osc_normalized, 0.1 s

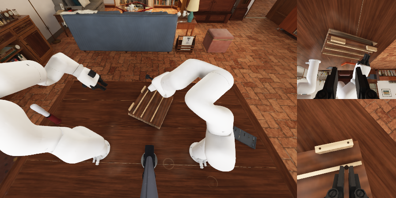R 544 2 86, 35 44 -83, 80 -61 2, 7. L 414 328 250, 0 -64 -77, 100 0 0, 30. Camera -87 2 799, 59 2 -81, 3 -100 0

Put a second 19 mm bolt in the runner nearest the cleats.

[0.001, 0.002, -0.005, 0.000, 0.000, 0.000, 0.83, 0.000, 0.000, 0.000, 0.000, 0.000, 0.000, 0.34]
